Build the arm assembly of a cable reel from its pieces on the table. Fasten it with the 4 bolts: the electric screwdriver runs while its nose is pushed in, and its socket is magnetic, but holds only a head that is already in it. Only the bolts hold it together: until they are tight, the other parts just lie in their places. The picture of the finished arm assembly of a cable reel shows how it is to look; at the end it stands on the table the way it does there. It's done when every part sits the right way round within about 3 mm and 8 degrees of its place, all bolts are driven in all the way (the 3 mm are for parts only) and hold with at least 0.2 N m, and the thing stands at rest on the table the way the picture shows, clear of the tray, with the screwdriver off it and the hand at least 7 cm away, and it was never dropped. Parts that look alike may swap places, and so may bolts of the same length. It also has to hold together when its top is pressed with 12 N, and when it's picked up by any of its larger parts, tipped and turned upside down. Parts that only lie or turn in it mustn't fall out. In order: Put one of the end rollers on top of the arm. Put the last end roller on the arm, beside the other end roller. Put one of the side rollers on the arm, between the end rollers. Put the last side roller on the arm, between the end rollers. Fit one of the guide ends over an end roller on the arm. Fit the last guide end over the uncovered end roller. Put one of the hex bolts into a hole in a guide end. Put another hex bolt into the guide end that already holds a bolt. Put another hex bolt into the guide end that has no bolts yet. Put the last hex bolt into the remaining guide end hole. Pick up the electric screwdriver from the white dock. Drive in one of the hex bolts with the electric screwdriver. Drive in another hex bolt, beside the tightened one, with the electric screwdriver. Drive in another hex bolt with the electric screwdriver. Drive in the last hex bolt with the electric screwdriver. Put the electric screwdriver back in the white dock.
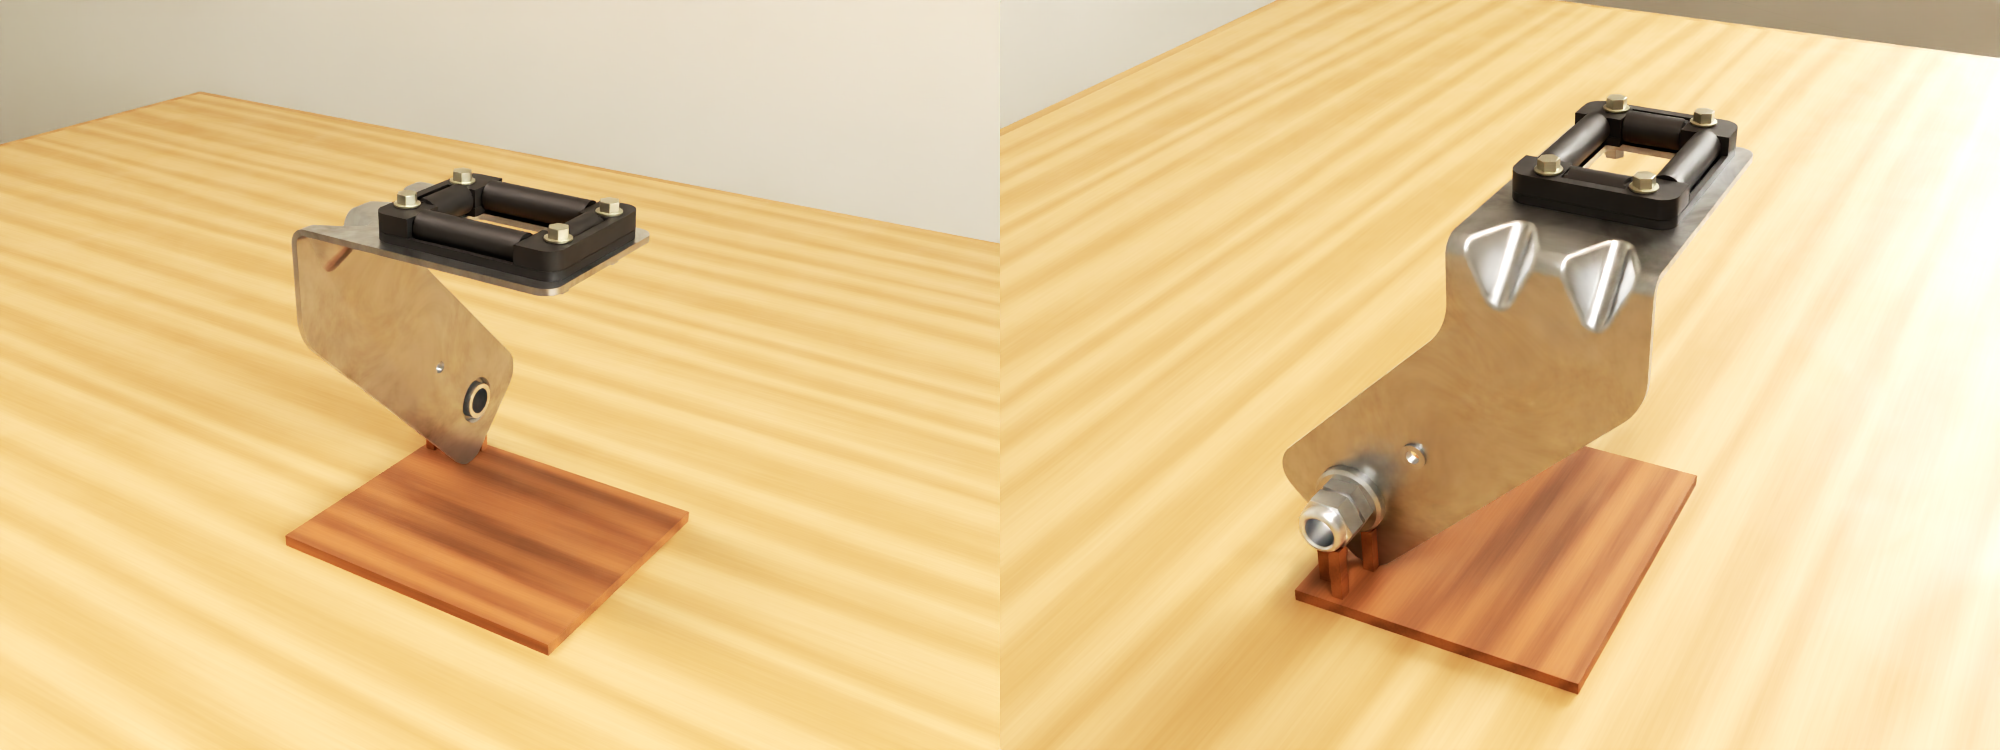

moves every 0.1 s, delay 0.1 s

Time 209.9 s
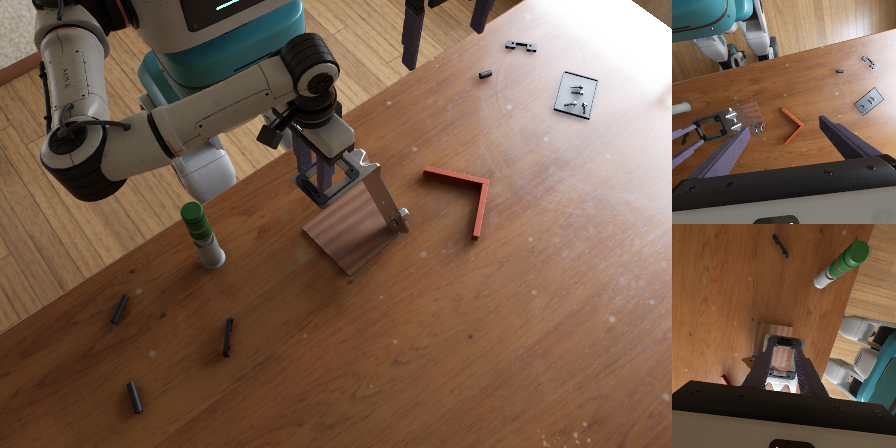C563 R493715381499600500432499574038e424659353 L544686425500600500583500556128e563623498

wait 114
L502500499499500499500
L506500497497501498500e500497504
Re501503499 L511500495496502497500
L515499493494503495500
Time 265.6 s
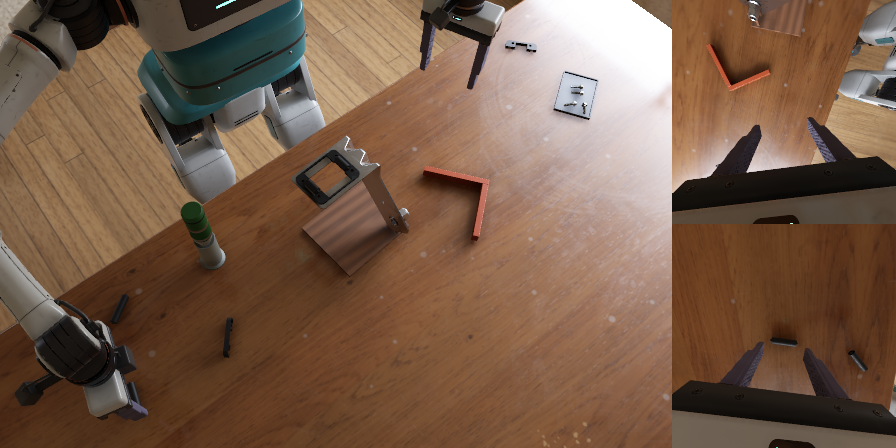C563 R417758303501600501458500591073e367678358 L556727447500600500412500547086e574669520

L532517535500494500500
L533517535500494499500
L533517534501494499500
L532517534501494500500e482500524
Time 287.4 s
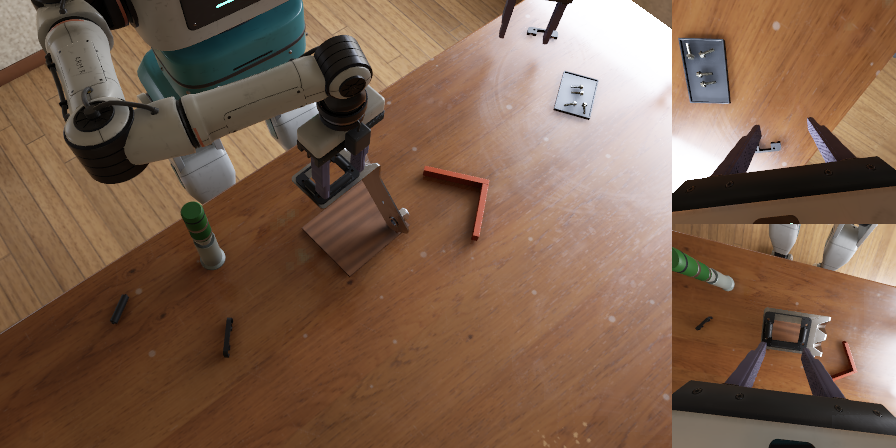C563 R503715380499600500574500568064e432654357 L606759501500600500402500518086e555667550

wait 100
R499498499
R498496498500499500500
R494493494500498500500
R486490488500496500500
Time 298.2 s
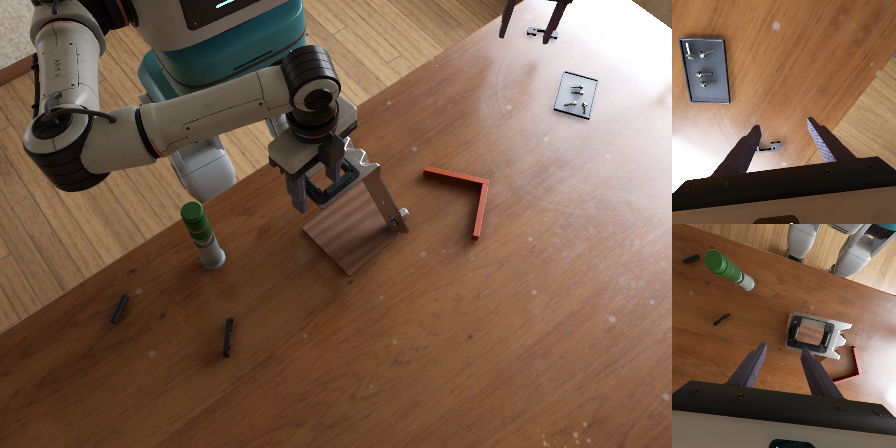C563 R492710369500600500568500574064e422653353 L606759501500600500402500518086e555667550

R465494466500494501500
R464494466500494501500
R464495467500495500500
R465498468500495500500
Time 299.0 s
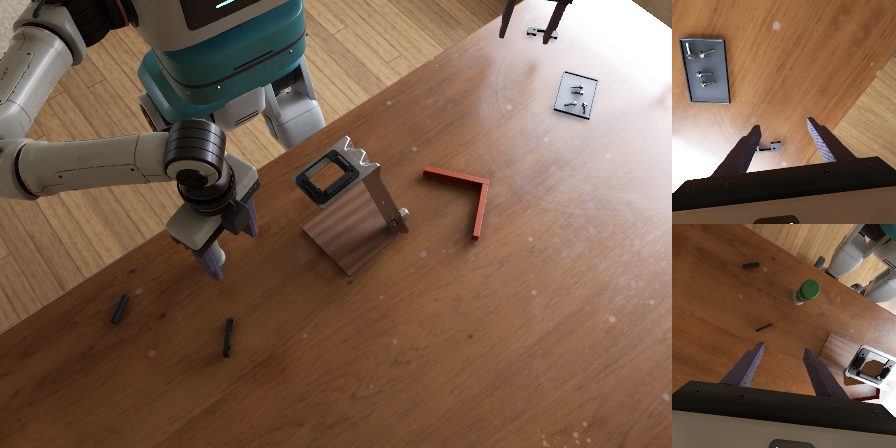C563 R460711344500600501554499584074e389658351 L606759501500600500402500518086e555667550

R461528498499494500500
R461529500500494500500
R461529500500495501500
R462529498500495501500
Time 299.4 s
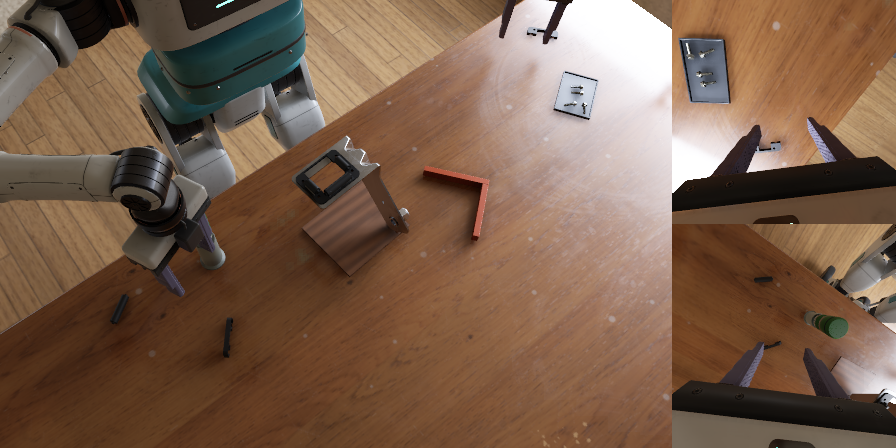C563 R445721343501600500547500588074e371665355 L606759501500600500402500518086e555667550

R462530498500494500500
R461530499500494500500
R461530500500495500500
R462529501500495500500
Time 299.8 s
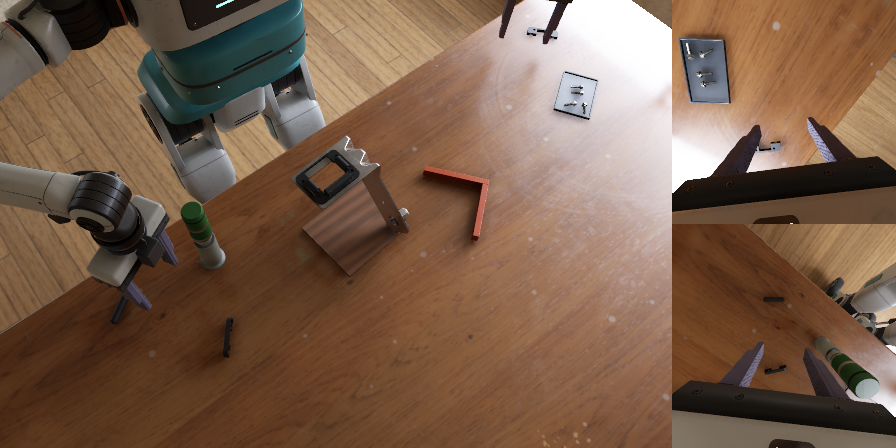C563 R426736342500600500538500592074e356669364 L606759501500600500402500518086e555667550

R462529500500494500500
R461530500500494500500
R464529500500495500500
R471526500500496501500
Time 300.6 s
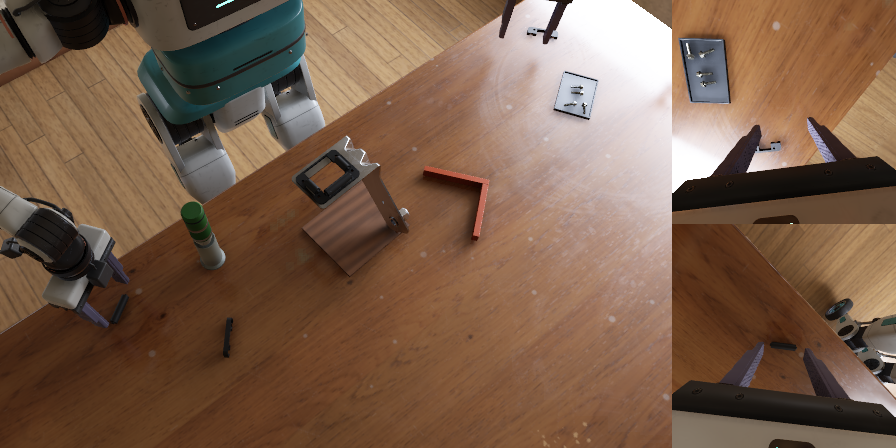C563 R402758342500600500527499596074e339670379 L606759501500600500402500518086e555667550

R500500500
hold
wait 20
R500501500
R500504500
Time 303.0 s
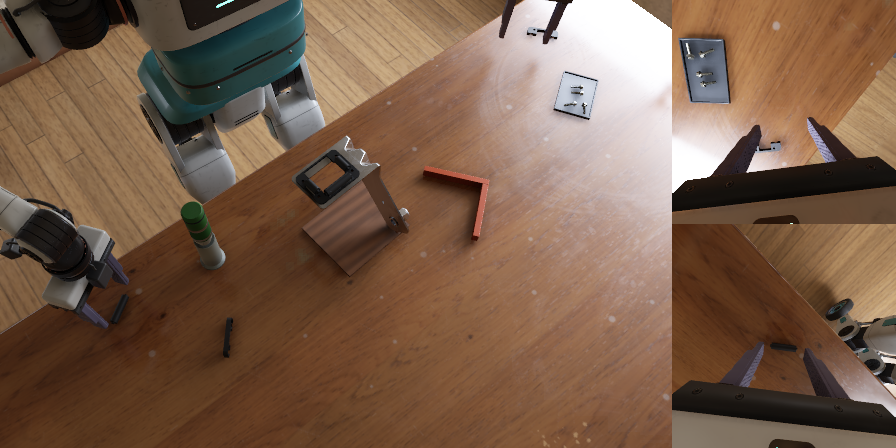C563 R402758342500600500527500596074e339670379 L606759501500600500402500518086e555667550

R499508501
R499512501500499500500
R499513500
R499512500
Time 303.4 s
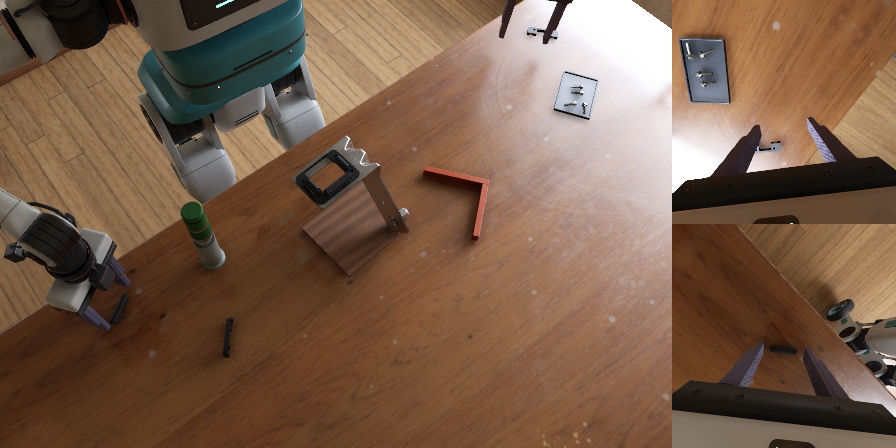C563 R401761342500600500526500596074e340670379 L606759501500600500402500518086e555667550

R499510500
R500506500
R500503500500500500496
hold
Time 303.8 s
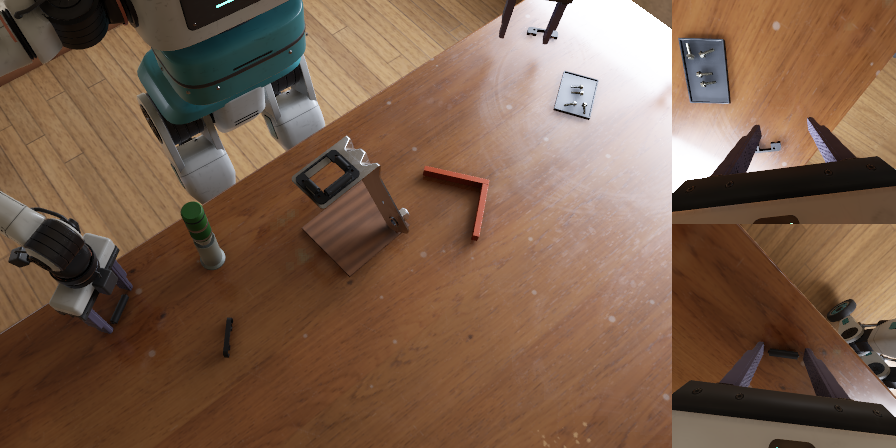C563 R401766342500600500526500597074e340671378 L606759501500600500402500518086e555667550

hold
hold
hold
R500500500500500500496
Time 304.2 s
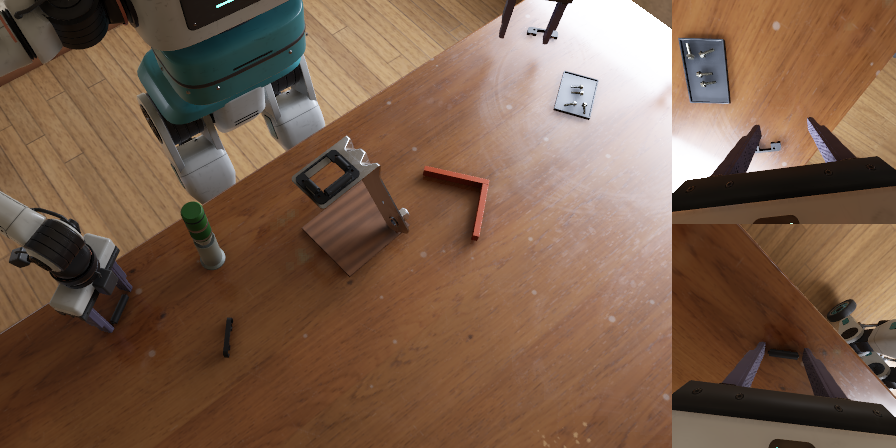C563 R401766342500600500526500597070e340671378 L606759501500600500402500518086e555667550

hold
R500500500500500500496
hold
R500500500500500500496
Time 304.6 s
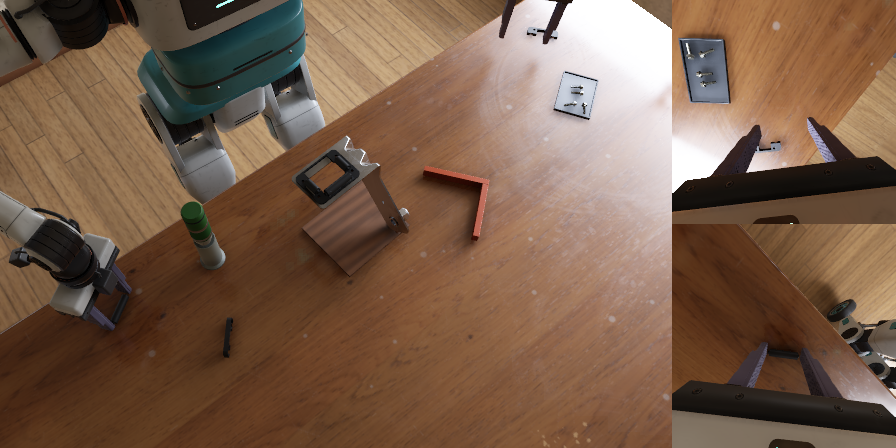C563 R401766342500600500526500597062e340671378 L606759501500600500402500518086e555667550

hold
R500500500500500500496
hold
R500500500500500500496
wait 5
Re500505501
Le499500501
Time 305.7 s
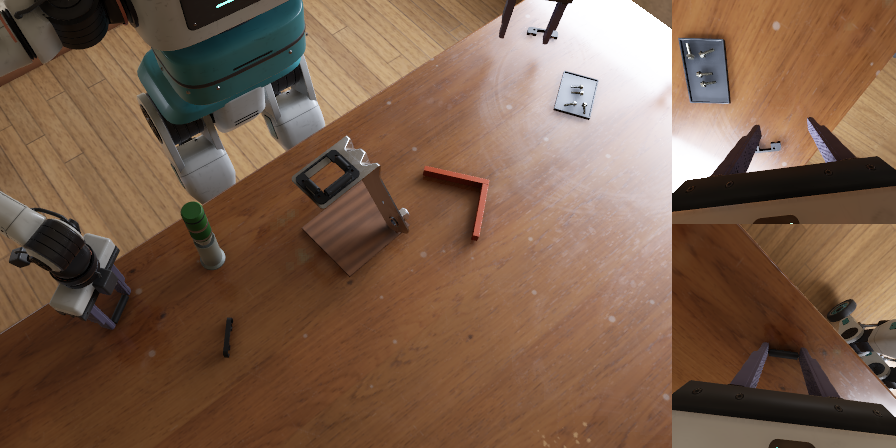C563 R401766342500600500526500597057e340671378 L606759501500600500402500518086e555667550

hold
hold
hold
hold
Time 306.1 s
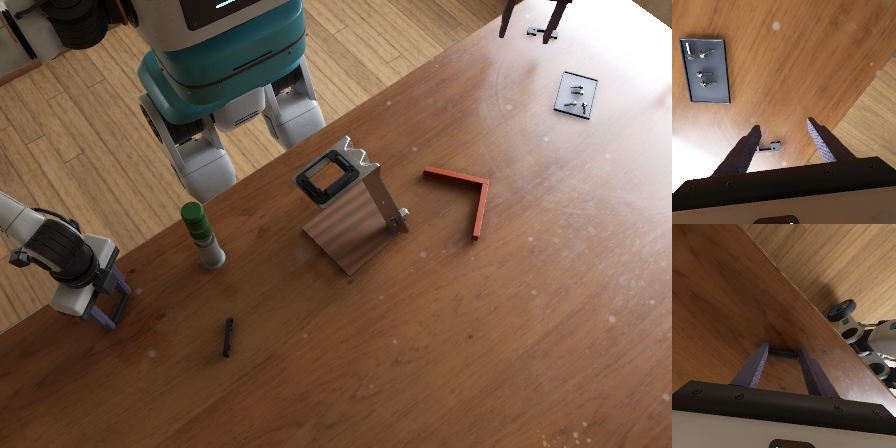C563 R401766342500600500526500597057e340671378 L606759501500600500402500518086e555667550

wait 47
R500499500
R500496500500501500500
R501492500500502500500
R503485500501503500500
R507478501501504500500
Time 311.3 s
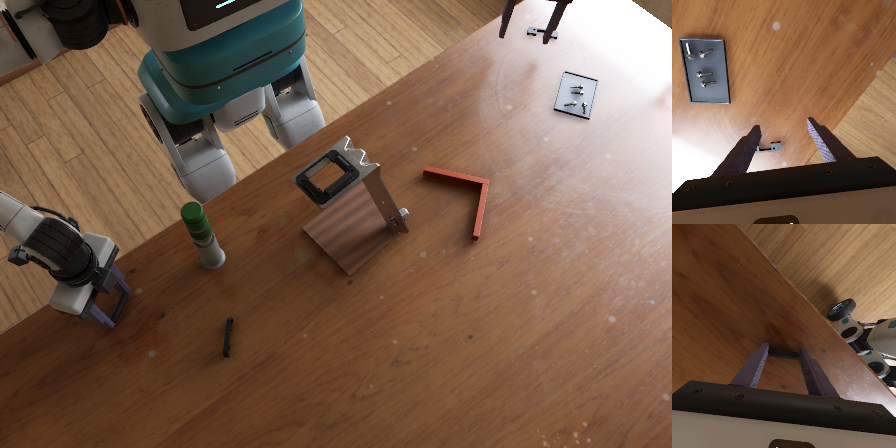C563 R401764342500600500527500596057e340671378 L606759501500600500402500518086e555667550

R515473502500505500500
R524470503500505500500
R532470504501505500500
R537470505501505500500
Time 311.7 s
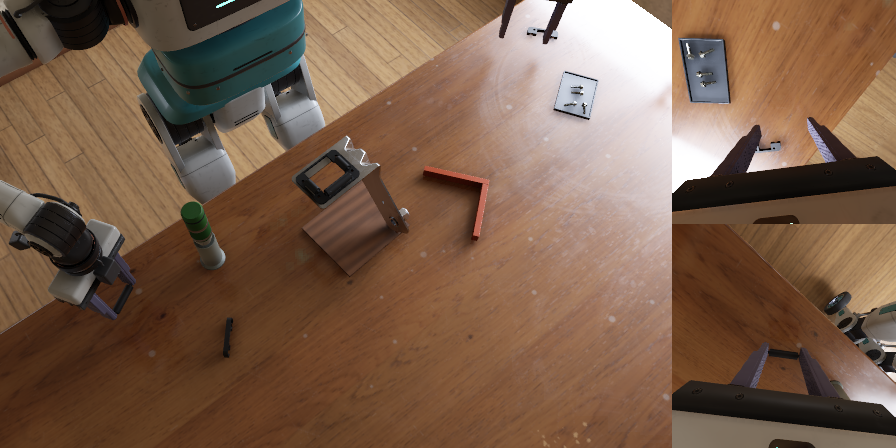C563 R408753343501600500534499594057e341671377 L606759502500600500402500518086e555667550

R538470505501505500500
R538470504501506499500
R538470504501506499500
R538469505500505499500e530493478
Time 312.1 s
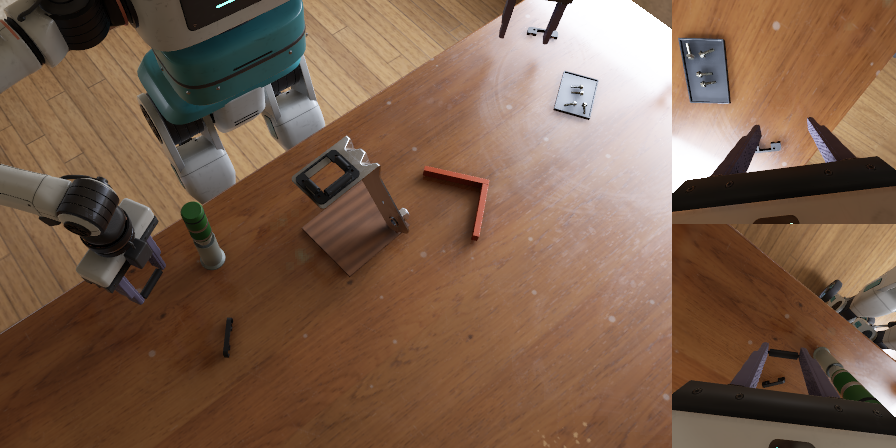C563 R424739345501600502542498591057e351671367 L606759501500600500402500518086e555667550

R537469504500505500500 Le499500501
R536470503501506500500
R537470504501506499500e535489483
R538468505500505499500
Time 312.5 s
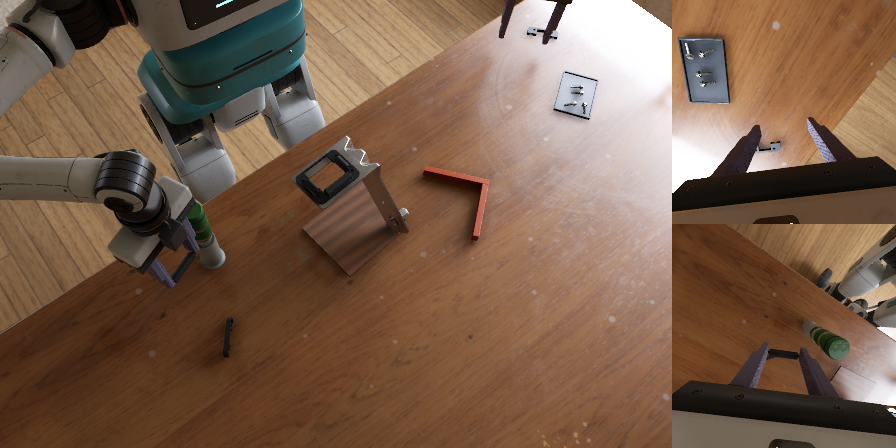C563 R440726347502600502549497587057e366669357 L606759502500600500402500518086e555667550

R537470506500505500500
R536474508500505500500
R534480515501505499500
R532488523501505499500
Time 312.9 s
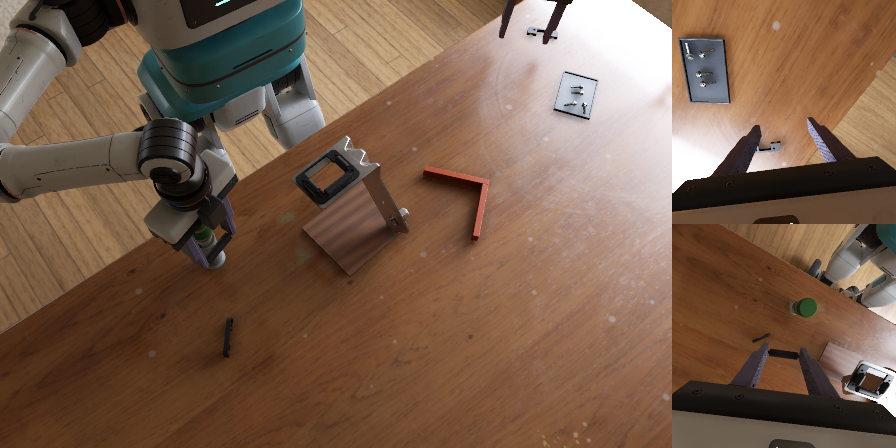C563 R457712350502600503556497583057e382663351 L606759501500600500402500518086e555667550

R531496531500505499500
R531502537500506499500e530493498
R530505539501506499500
R530504539501505499500
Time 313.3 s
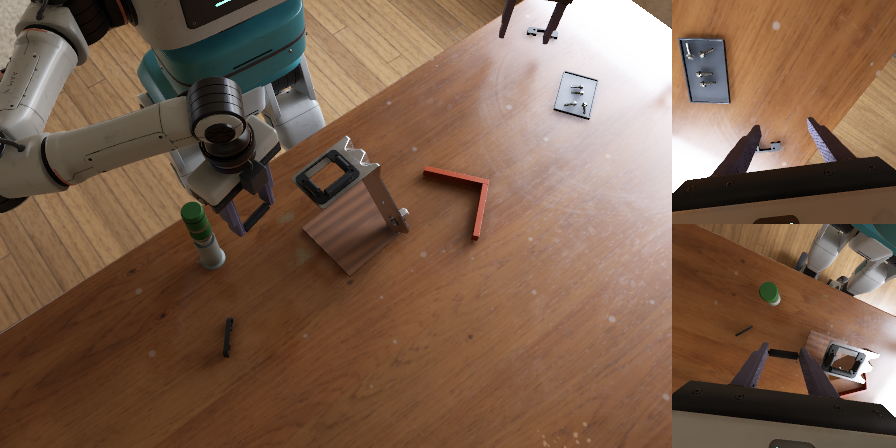C563 R471710363503600503563496577057e396660350 L606759501500600500402500518086e555667550

R530505539501505499500
R529505539501505499500
R527506537501505500500
R525507532501505500500
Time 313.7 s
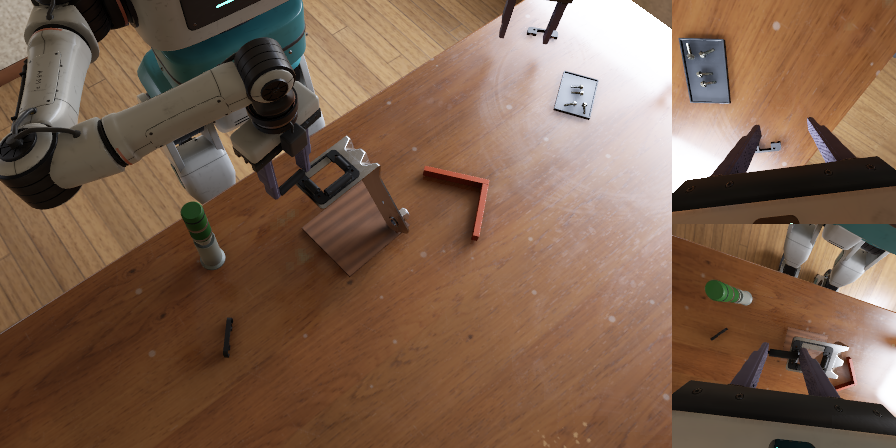C563 R482712378504600503569495573057e412658351 L606759501500600500402500518086e555667550

R519508524501504499500
R513509517
R506508508
R502506502
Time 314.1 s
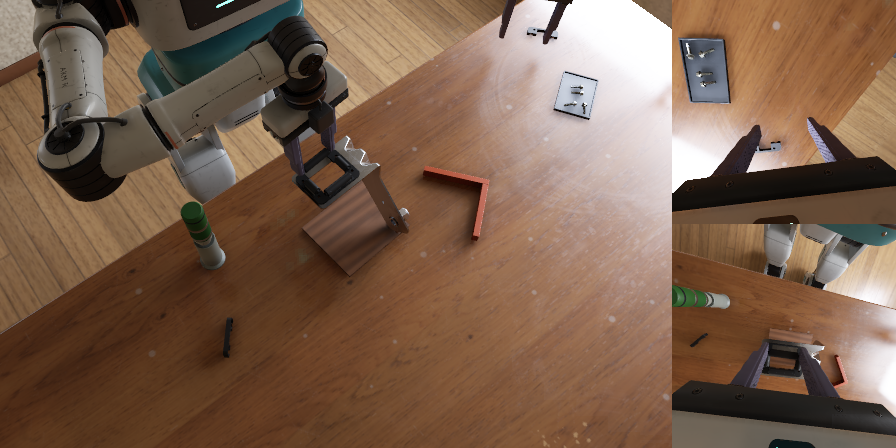C563 R492715391504600504573494568057e424659353 L606759501500600500402500518086e555667550

hold
hold
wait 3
R500500499500501500500
hold
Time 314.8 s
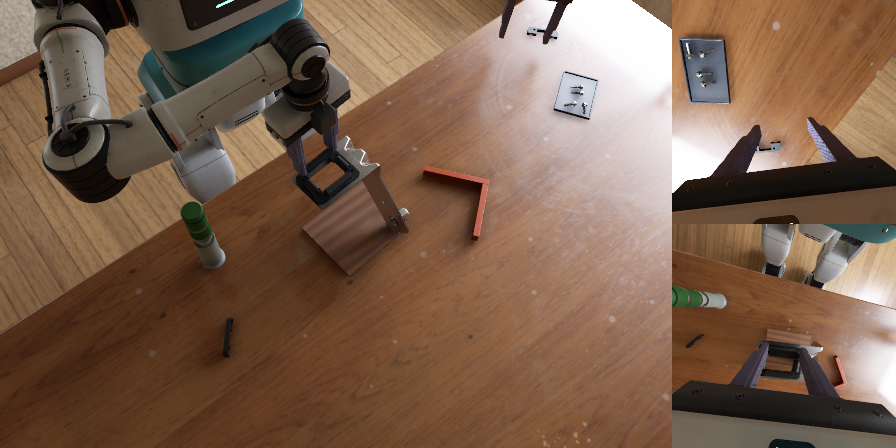C563 R493717392504600504573494568057e425660353 L606759501500600500402500518086e555667550

R500500500
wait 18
R500501500
R500503499
R500505499
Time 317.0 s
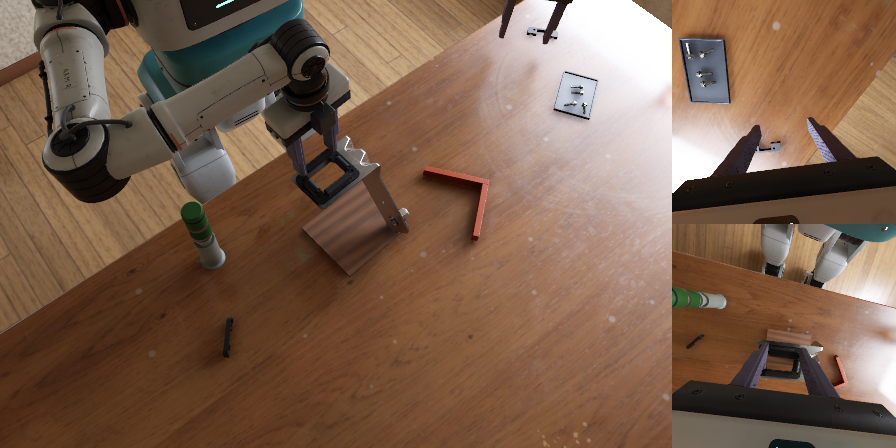C563 R493717392504600504574494567057e424660353 L606759501500600500402500518086e555667550

R500505499
R500504499
R499503499
hold
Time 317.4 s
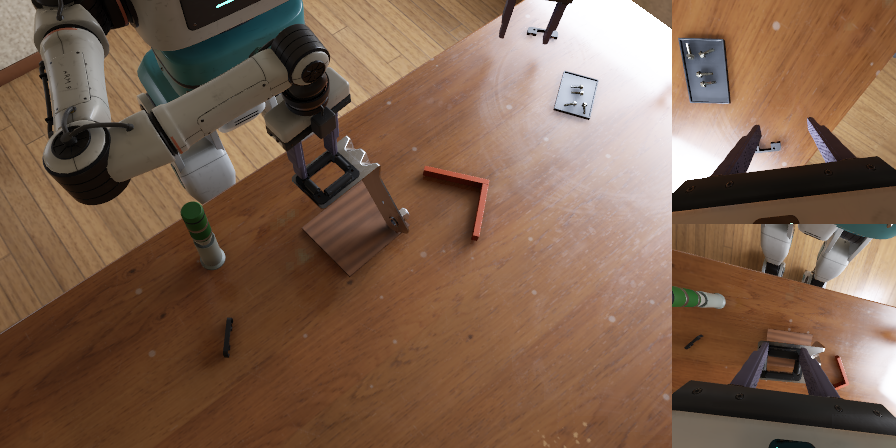C563 R493719391504600504574494567057e424661353 L606759501500600500402500518086e555667550

R499501500498500502500
R500502500497500503500
R500502500497500503500
R500502500498500502500
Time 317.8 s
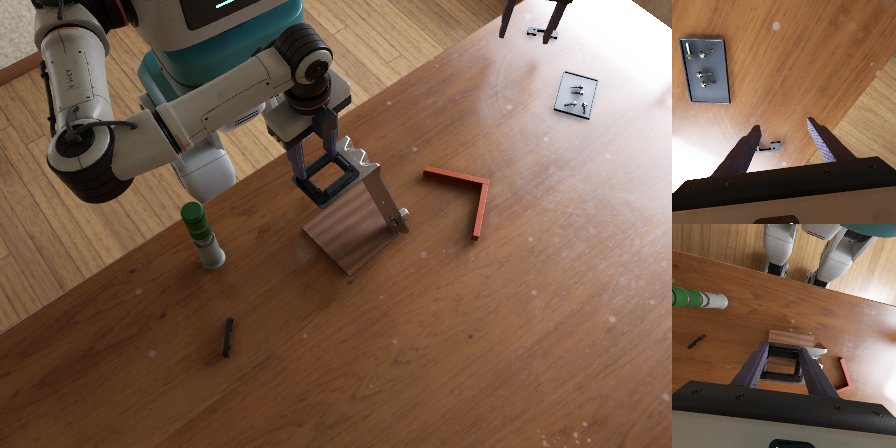C563 R492720391502600502574497568057e426660354 L606759501500600500402500518086e555667550

R500501500
hold
hold
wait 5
R500500500500500500514
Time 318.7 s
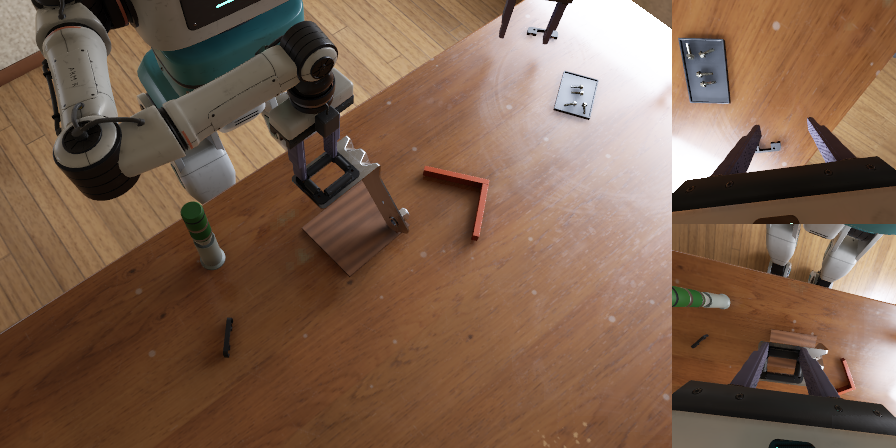C563 R492720391500600500574500568057e427660354 L606759501500600500402500518086e555667550

R500500500500500500507
hold
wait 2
R500500500500500500496
hold
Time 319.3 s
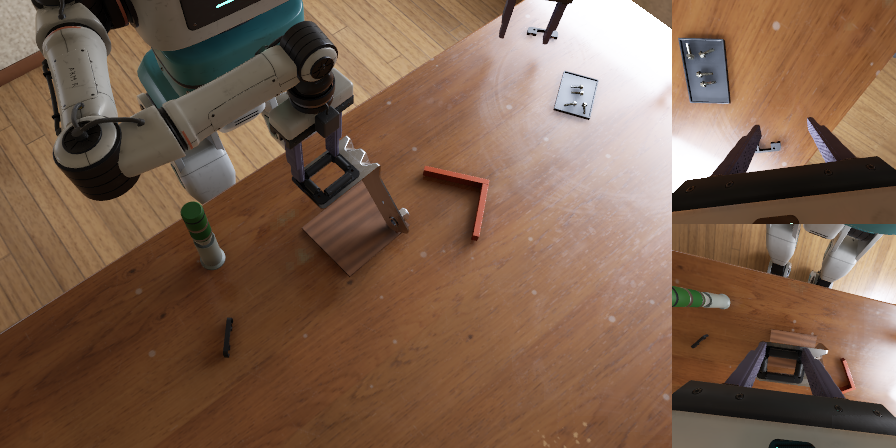C563 R492720391500600500574500568064e427660354 L606759501500600500402500518086e555667550

hold
R500499500
R500495500
R501490500500500500497
R501487501
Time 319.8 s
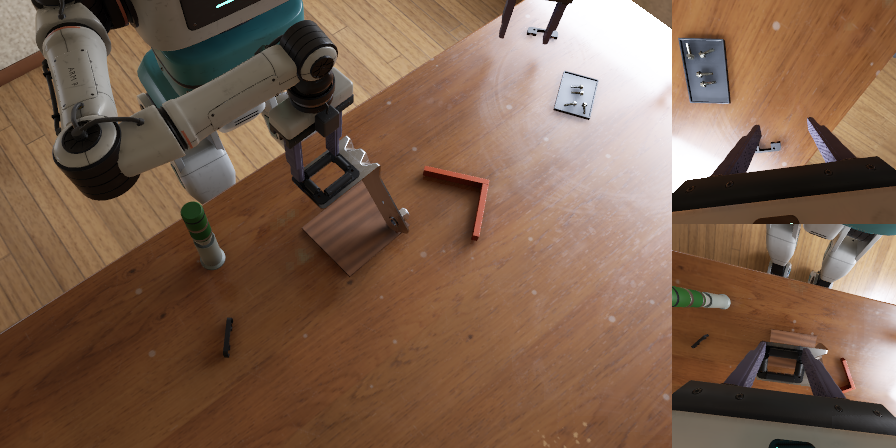C563 R492719391500600500574500568067e427660354 L606759501500600500402500518086e555667550

R501488501
R500493500
hold
hold
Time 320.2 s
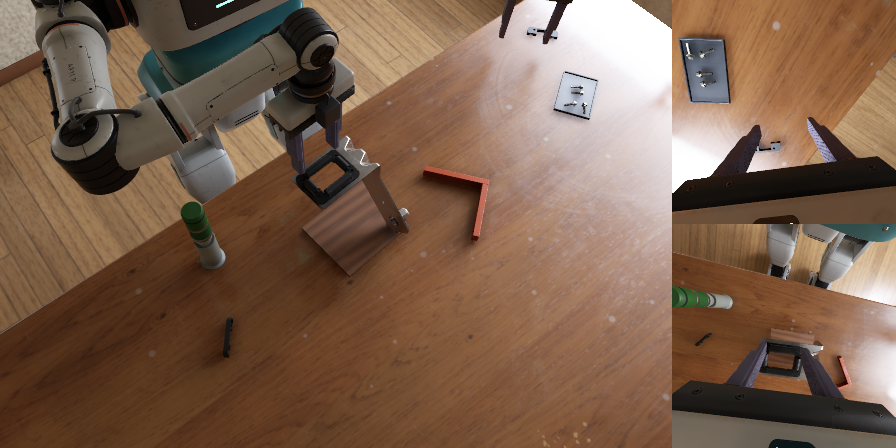C563 R493715391500600500574500568064e428657355 L606759501500600500402500518086e555667550

hold
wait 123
R499498499500501500500
R498495498500502500500
R494491492500505500500
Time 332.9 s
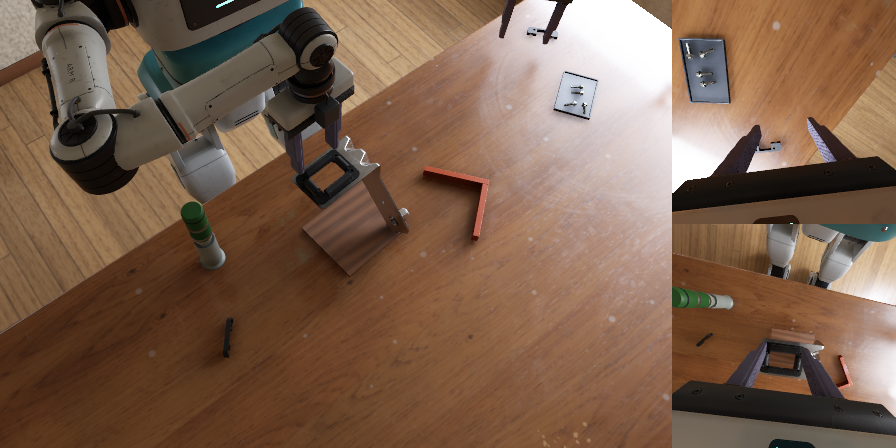C563 R492714391500600500574500567064e428657355 L606759501500600500402500518086e555667550

R489488484500508500461
R483489475500510500500
R478493467500511500500
R476501464500511500500
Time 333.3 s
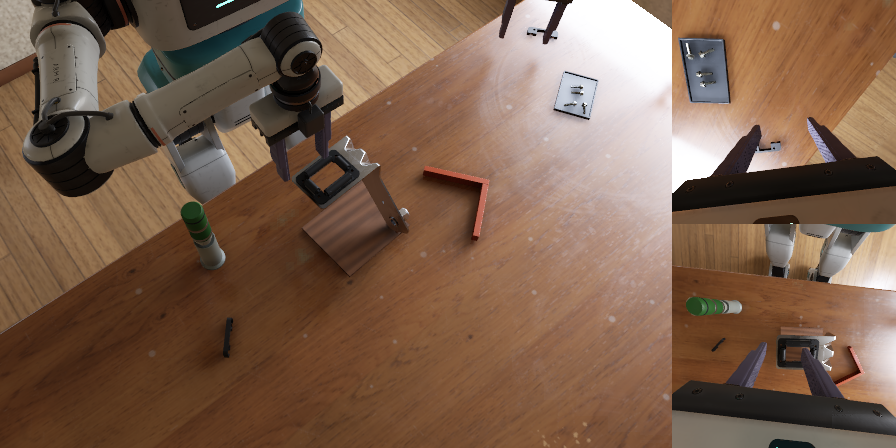C563 R487710382500600500582500557060e421655353 L606759501500600500402500518086e555667550

R476510465500511501500
R477520467500511501500
R478527469500511500500
R478532470500511500500
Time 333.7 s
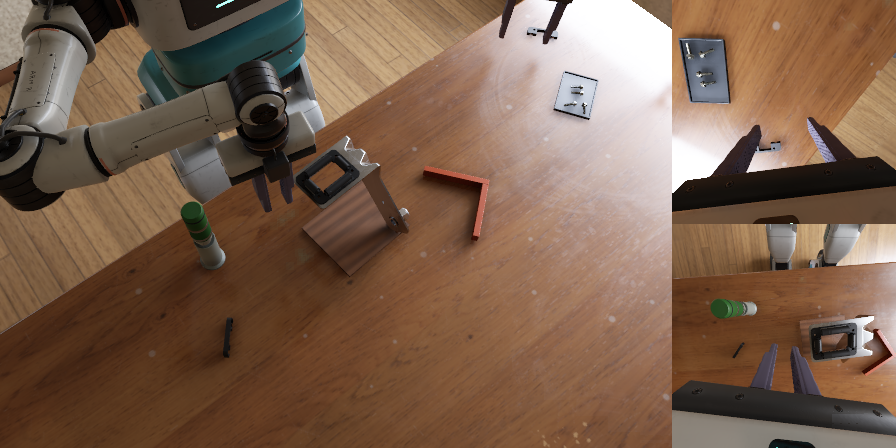C563 R476716367500600500591499542025e406659350 L606759501500600500402500518086e555667550

R479535470500511500500
R481535471500511500500
R482534471500511500500
R482534470499511500500
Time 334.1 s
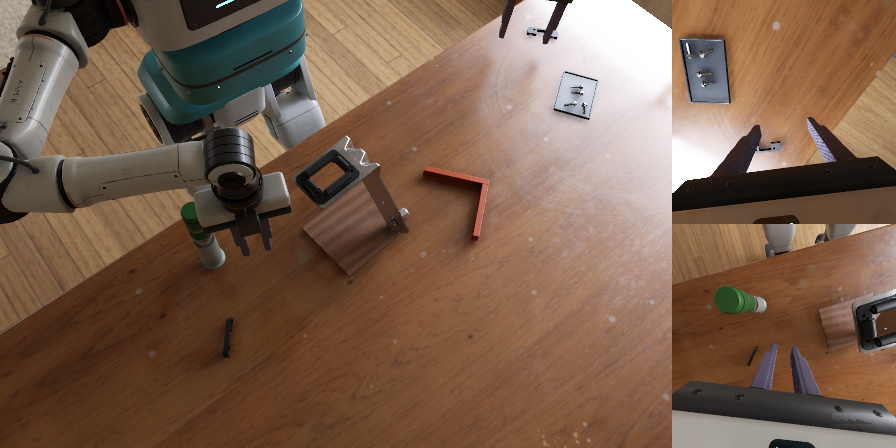C563 R467731354501600501597499526025e393667349 L606759501500600500402500518086e555667550

R480534469499512501500
R480534469500512500500
R480533470500511500500
R483531473499509500500
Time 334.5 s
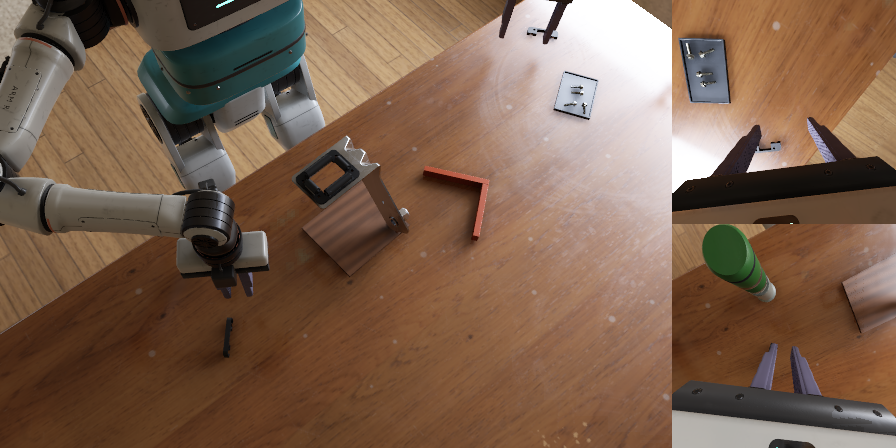C563 R459746341500600501600500508025e385673351 L606759501500600500402500518086e555667550

R487528478499507500500
R491522486500505500500
R495514494
R498507498499501500500
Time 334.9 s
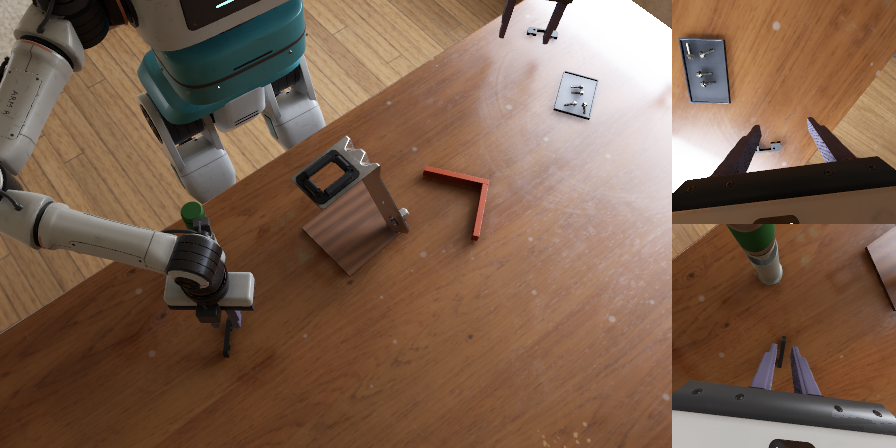C563 R454756333500600502600500499025e382678352 L606759501500600500402500518086e555667550

hold
hold
hold
hold
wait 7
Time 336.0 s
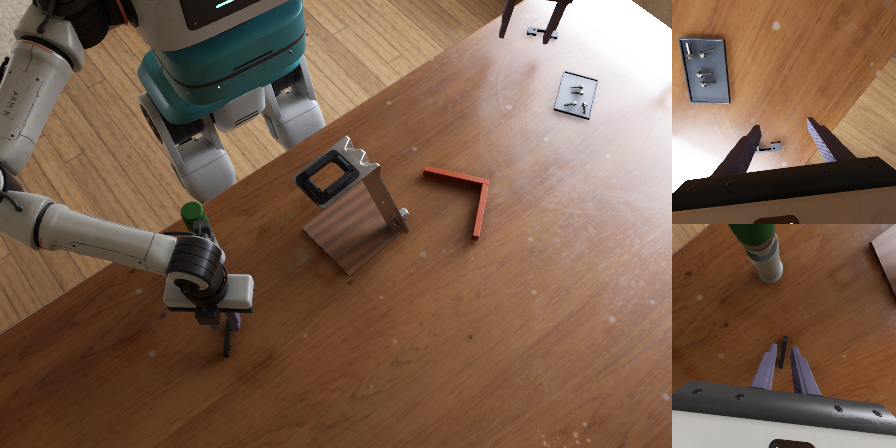C563 R453758332500600501600500498025e382678352 L606759501500600500402500518086e555667550

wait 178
L500499500
L500495500
L503492502
L508491506500501500500
L516493511
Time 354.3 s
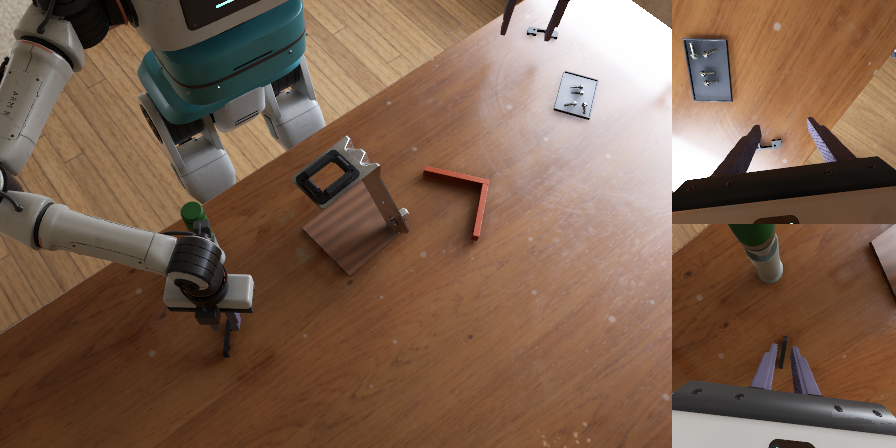C563 R453758332500600501600500498025e382678352 L607757502500600500402500519086e554667550

L524497516500501500500
L527502518500502500500
L524505516
L518507512
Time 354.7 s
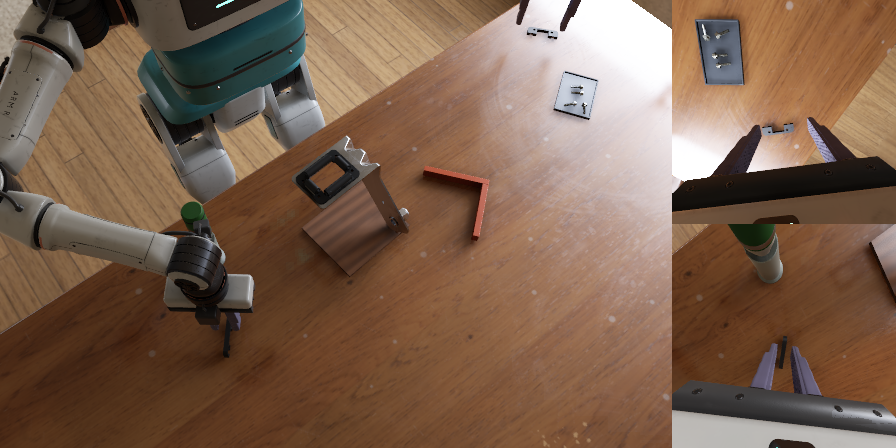C563 R453758332500600501600500498025e382678352 L617756509499600500402499521086e556667548

L509507508500500499500
L504505504
L501502501
hold
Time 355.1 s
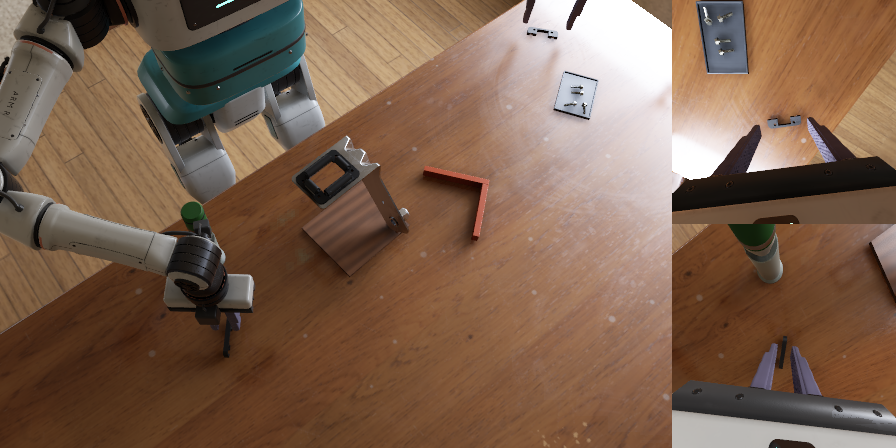C563 R453758332500600501600500498025e382678352 L621758512500600499402500521086e558668546

hold
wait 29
L500501500
L500504500
L500507501
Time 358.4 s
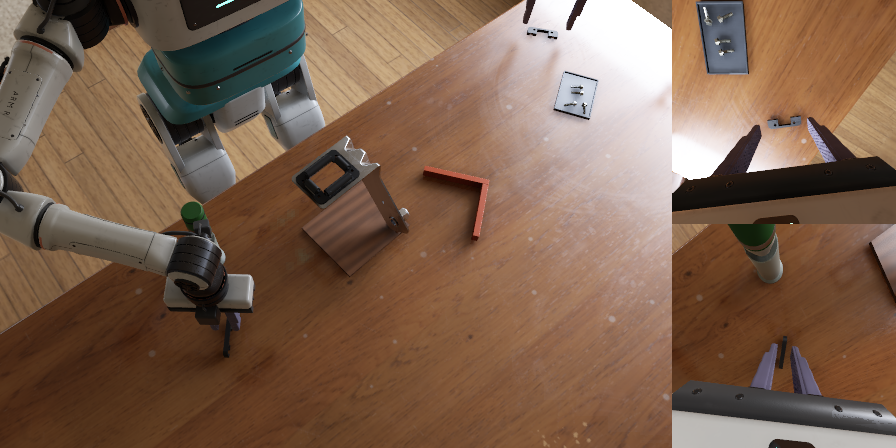C563 R453758332500600501600500498025e382678352 L621758512500600500402500521086e558668546

L500511501
L499514500
L500514499500501500500
L500512500
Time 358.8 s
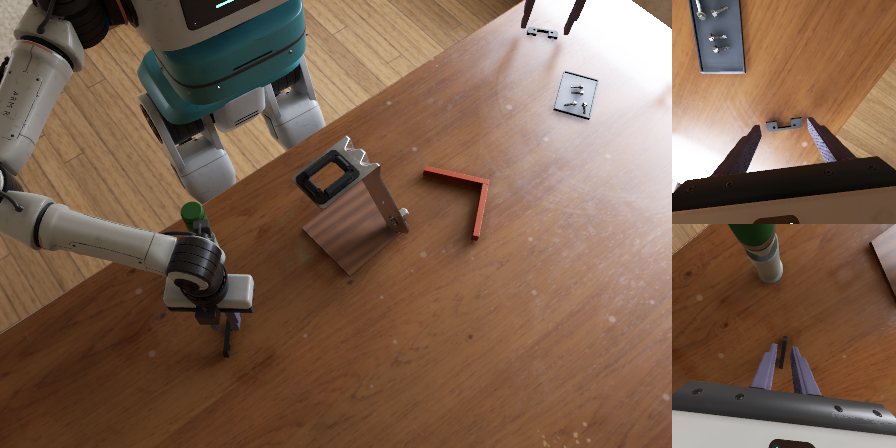C563 R453758332500600501600500498025e382678352 L621763512500600499402500521086e559668545

L500507500
L500504500500500500496
hold
hold
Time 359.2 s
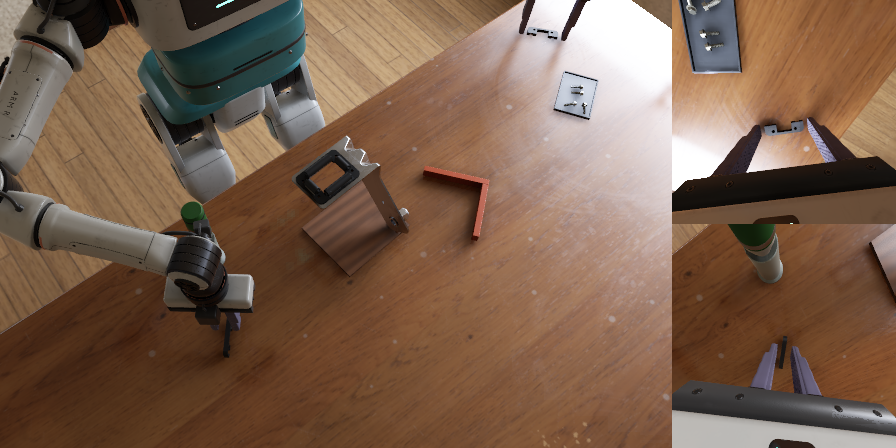C563 R453758332500600501600500498025e382678352 L621767512500600500402500522086e560668544

L500500500500500500496
hold
L500500500500500500496
hold
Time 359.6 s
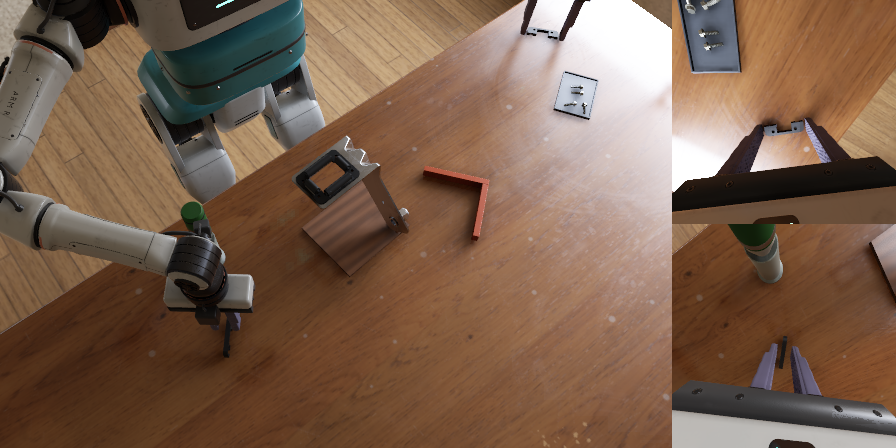C563 R453758332500600501600500498025e382678352 L621767512500600500402500522078e561668544

L500500500500500500496
hold
L500500500500500500496
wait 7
Le505482492
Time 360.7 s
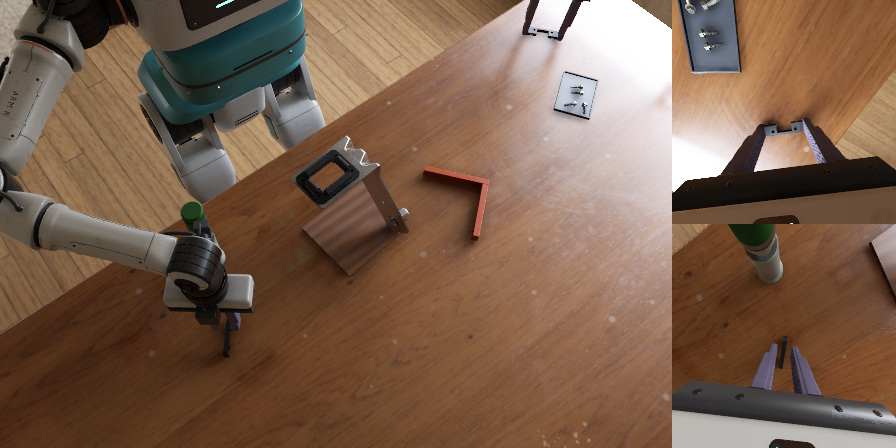C563 R453758332500600501600500498025e382678352 L621767512500600500402500522069e561668544

Re500498500
Le503493495
hold
hold
